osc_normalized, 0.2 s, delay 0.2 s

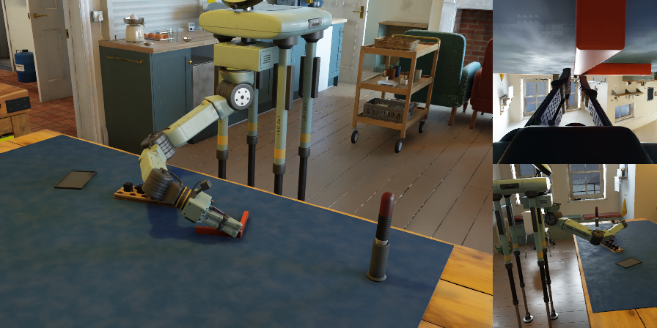R 717 325 37, -35 83 -44, -92 -39 -1, 13. Base. Camera 1727 980 707, -79 -49 -37, -53 85 2

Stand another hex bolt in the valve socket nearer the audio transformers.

[0.000, 0.000, 0.000, 0.000, 0.000, 0.000, 0.88, 0.000, 0.000, 0.000]
